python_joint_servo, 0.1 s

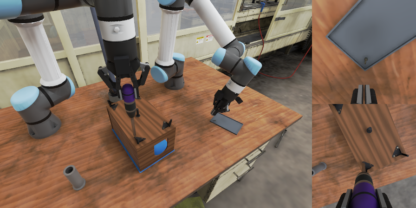R joints 25 7 79 86 90 45, 495 -71 1137, 0 0 -100, 34 94 1, 34. L joints -22 7 125 115 77 -137, 479 382 835, -17 -31 -93, 92 -40 -3, 2. Camera 861 -183 1394, -67 38 -64, 50 87 -2
right.servo_j([0.433, 0.116, 1.375, 1.495, 1.568, 0.785])
right.gripper.move(0.034)
left.servo_j([-0.379, 0.115, 2.175, 2.011, 1.339, -2.384])
left.gripper.move(0.002)

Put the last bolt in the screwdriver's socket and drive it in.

right.servo_j([0.432, 0.116, 1.373, 1.493, 1.567, 0.785])
right.gripper.move(0.024)
left.servo_j([-0.377, 0.155, 2.182, 2.069, 1.365, -2.496])
left.gripper.move(0.006)
